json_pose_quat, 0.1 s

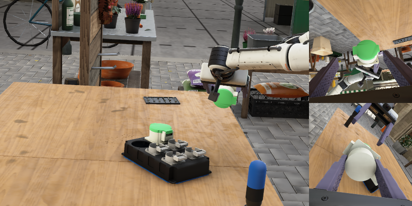R 458 55 940, 0 98 -21, 85 12 52, 60. L 438 202 973, 0 -85 -53, 100 0 0, 100. Base. Camera 268 1755 1363, 24 -93 -27, -96 -26 6
{"right": {"position": [0.458, 0.055, 0.940], "rotation": [0.305, -0.376, -0.682, -0.548], "gripper": 0.060}, "left": {"position": [0.438, 0.202, 0.973], "rotation": [0.343, 0.618, 0.620, -0.340], "gripper": 0.100}, "base": [0.000, 0.000, 0.000]}

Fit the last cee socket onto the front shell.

{"right": {"position": [0.446, 0.075, 0.942], "rotation": [0.336, -0.362, -0.638, -0.590], "gripper": 0.050}}
